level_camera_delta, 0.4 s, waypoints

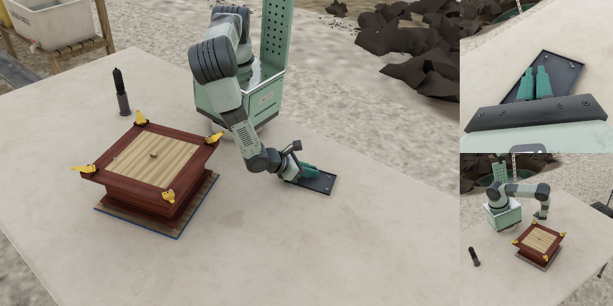R 266 802 863, 86 47 21, 24 1 -97, 9. Camera 1583, 0 64 77, 100 0 0

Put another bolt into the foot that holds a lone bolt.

R500497500500500500491
